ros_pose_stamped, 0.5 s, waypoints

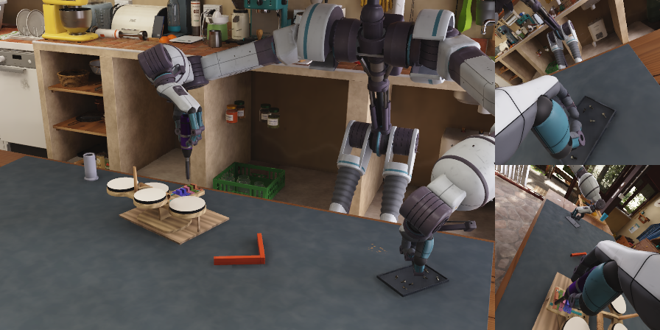R 619 -410 984, 5 2 -100, 32 95 3, 24, tips 21 36 153, 33 79 154, 9 82 154. L 731 305 789, -4 2 -100, 91 41 -3, 0, tips 24 -45 133, 27 -72 136, 9 -54 93. Base. Camera 2017 472 1547, -84 -41 -37, -44 90 0
right_pose: {position: {x: 0.6194, y: -0.4100, z: 0.9842}, orientation: {x: 0.164, y: 0.986, z: 0.012, w: 0.025}}
right_gripper: {position: 0.0239}
right_thumb: {thumb_x: 0.0214, thumb_y: 0.0361, thumb_z: 0.1529}
right_index: {index_x: 0.0334, index_y: 0.0791, index_z: 0.1542}
right_middle: {middle_x: 0.0088, middle_y: 0.0816, middle_z: 0.1540}
left_pose: {position: {x: 0.7311, y: 0.3050, z: 0.7887}, orientation: {x: -0.544, y: -0.839, z: 0.002, w: 0.023}}
left_gripper: {position: 0.0000}
left_thumb: {thumb_x: 0.0242, thumb_y: -0.0447, thumb_z: 0.1330}
left_index: {index_x: 0.0269, index_y: -0.0718, index_z: 0.1355}
left_middle: {middle_x: 0.0090, middle_y: -0.0539, middle_z: 0.0928}
base: {forward: 0.0000, left: 0.0000, turn_left: 0.000}

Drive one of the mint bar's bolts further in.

right_pose: {position: {x: 0.6242, y: -0.4083, z: 0.9913}, orientation: {x: 0.406, y: 0.913, z: 0.005, w: 0.030}}
right_gripper: {position: 0.0089}
right_thumb: {thumb_x: 0.0220, thumb_y: 0.0584, thumb_z: 0.1459}
right_index: {index_x: 0.0321, index_y: 0.0732, index_z: 0.1522}
right_middle: {middle_x: 0.0086, middle_y: 0.0684, middle_z: 0.1487}
left_pose: {position: {x: 0.7307, y: 0.3049, z: 0.7888}, orientation: {x: -0.544, y: -0.839, z: 0.002, w: 0.023}}
left_middle: {middle_x: 0.0089, middle_y: -0.0546, middle_z: 0.0922}
base: {forward: -0.0001, left: -0.0001, turn_left: 0.000}
